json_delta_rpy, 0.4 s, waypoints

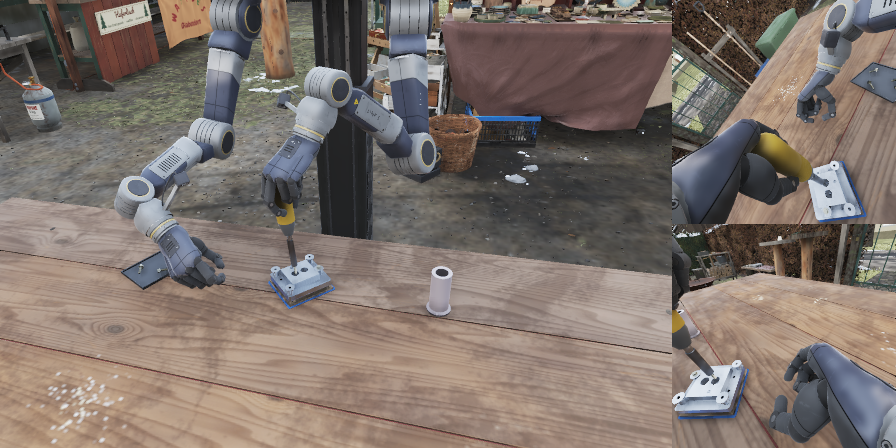R 555 -80 71, -33 58 -75, 87 50 0, 11, tips 18 28 106, 18 66 108, 6 44 74, -10 40 66, -21 39 59. L 487 42 206, 0 0 -100, -87 50 0, 21, tips 17 -28 125, 23 -66 125, 7 -61 124, -10 -43 56, -21 -42 51. Base. Camera 1216 359 662, -81 -24 -54, -26 96 -4

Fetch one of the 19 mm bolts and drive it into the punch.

{"right": {"position": {"x": -0.2, "y": 0.1, "z": 0.1}, "grip": 0.11, "thumb": {"thumb_x": -0.4, "thumb_y": 0.4, "thumb_z": 0.0}, "index": {"index_x": -0.1, "index_y": -0.8, "index_z": 0.0}, "middle": {"middle_x": -0.1, "middle_y": 0.0, "middle_z": 0.5}, "ring": {"ring_x": 0.0, "ring_y": 0.1, "ring_z": 0.0}, "little": {"little_x": 0.9, "little_y": -0.3, "little_z": -0.1}}, "left": {"position": {"x": -0.1, "y": 0.0, "z": 1.3}, "rotation": {"roll": -0.1, "pitch": 0.0, "yaw": 0.0}, "grip": 0.06, "thumb": {"thumb_x": 1.6, "thumb_y": -13.9, "thumb_z": -4.0}, "index": {"index_x": -1.5, "index_y": 11.5, "index_z": -3.3}, "middle": {"middle_x": 0.0, "middle_y": 2.0, "middle_z": -1.0}, "ring": {"ring_x": -0.3, "ring_y": 0.7, "ring_z": -0.3}, "little": {"little_x": 0.1, "little_y": 0.0, "little_z": 0.0}}}
